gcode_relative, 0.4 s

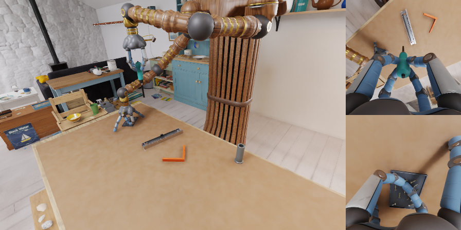R 614 -487 4, 0 0 -100, 2 -100 0, 0, tips 0 -8 162, 138 0 164, 0 7 163, -139 0 163. L 606 -217 508, 0 1 -100, -19 98 1, 29, tips 0 25 177, 25 -1 178, 0 -24 178, -24 -1 178. Base. Camera 1161 658 737, -59 -65 -49, -71 70 -7

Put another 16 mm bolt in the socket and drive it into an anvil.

T1 G91 G1 X-0.4 Y-0.6 Z2.9
T1 M100 (index) -6.5 0.0 4.5
T1 M100 (ring) 7.3 0.0 4.7
T2 G91 G1 X0.0 Y0.0 Z0.0 A0.0 B0.0 C0.0 S14.7
